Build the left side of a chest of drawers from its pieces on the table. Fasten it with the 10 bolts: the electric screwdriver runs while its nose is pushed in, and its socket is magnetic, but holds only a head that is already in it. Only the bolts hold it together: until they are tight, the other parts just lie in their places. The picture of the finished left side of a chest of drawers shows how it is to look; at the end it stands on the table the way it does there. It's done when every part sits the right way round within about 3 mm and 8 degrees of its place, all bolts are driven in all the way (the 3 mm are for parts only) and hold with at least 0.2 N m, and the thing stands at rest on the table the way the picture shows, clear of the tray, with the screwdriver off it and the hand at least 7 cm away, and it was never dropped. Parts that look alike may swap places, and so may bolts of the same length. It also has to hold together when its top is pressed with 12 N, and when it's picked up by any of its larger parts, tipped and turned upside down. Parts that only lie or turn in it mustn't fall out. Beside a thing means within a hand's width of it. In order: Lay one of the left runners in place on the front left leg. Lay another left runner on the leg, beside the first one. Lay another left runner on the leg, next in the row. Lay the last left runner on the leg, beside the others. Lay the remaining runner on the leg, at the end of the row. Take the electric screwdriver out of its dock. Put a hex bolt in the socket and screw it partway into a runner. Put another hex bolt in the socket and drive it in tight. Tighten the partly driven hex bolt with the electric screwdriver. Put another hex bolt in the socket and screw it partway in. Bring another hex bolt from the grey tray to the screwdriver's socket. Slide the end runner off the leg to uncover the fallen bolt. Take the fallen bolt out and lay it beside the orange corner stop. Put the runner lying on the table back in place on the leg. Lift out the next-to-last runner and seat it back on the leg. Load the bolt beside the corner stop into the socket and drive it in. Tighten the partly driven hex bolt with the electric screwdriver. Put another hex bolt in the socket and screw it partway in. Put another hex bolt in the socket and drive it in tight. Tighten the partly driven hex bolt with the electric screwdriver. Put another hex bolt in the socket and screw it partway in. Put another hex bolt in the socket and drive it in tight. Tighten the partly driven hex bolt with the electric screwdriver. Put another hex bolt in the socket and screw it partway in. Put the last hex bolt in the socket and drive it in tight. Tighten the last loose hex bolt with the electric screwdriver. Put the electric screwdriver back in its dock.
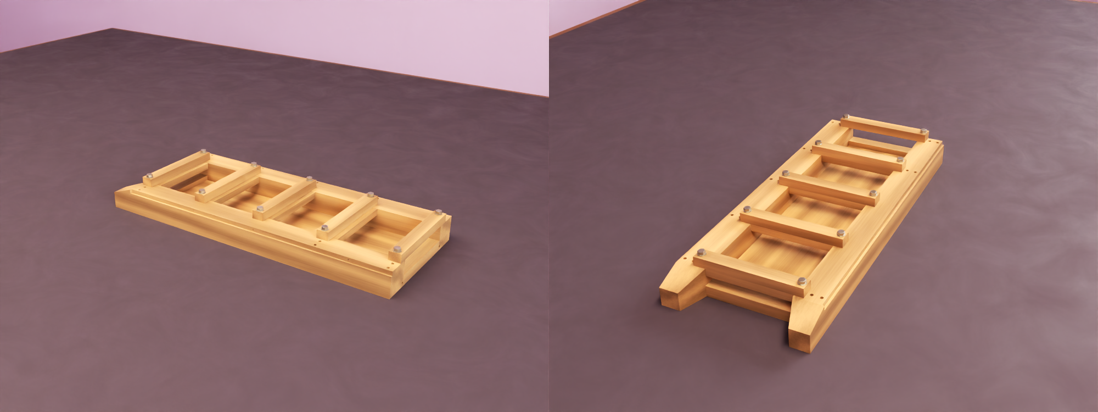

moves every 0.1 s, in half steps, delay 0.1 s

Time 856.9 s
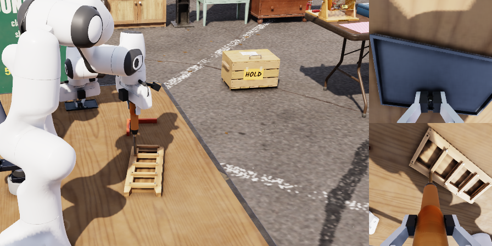C525 R457679652501600500556500417034e421574552 L380730776500600501587500550006e378580733

hold
R498508498
L500498500
L500496502
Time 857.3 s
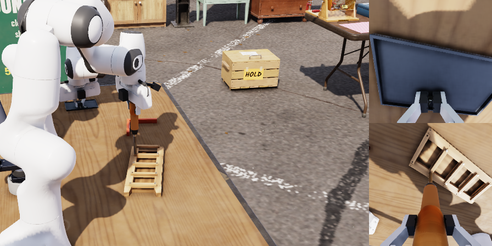C525 R456680652501600501556500417034e421574552 L380730776500600500587500550006e378580733

R500510500 L495494503
L491496506
L484498509
L484500509
